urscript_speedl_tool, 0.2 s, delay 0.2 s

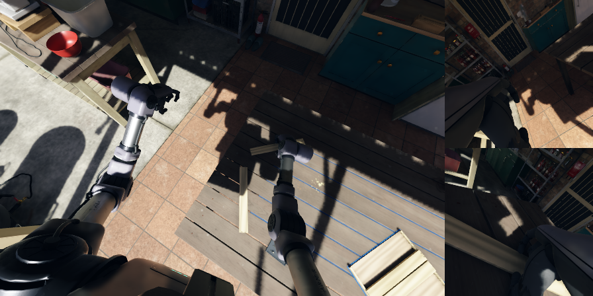R 312 827 328, -1 100 0, -4 0 100, 21, tips 15 21 109, 23 70 109, 5 45 63, -12 43 56, -28 40 51. L -233 598 436, 0 100 0, -49 0 -87, 30, tips 15 -16 109, 24 -77 110, 5 -44 74, -11 -40 66, -27 -38 60. Base. Head 20 69. Camera 1586, 0 93 36, 100 0 0

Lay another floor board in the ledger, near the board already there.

speedl(in_tool([0.002, -0.003, -0.177, 0.00, 0.00, 0.00]), a=5) # right
rq_move(240) # right
set_thumb([0.000, 0.000, 0.000]) # right
set_index([0.005, -0.001, -0.005]) # right
set_middle([0.000, 0.000, 0.000]) # right
set_ring([0.000, 0.000, 0.000]) # right
set_little([0.000, 0.000, 0.000]) # right
speedl(in_tool([0.000, 0.000, 0.000, 0.00, 0.00, 0.00]), a=5) # left
rq_move(176) # left
set_thumb([0.000, 0.000, 0.000]) # left
set_index([0.000, 0.000, 0.000]) # left
set_middle([0.000, 0.000, 0.000]) # left
set_ring([0.000, 0.000, 0.000]) # left
set_little([0.000, 0.000, 0.000]) # left
set_base([0.000, 0.000, 0.00])
set_head([0.00, 0.00])
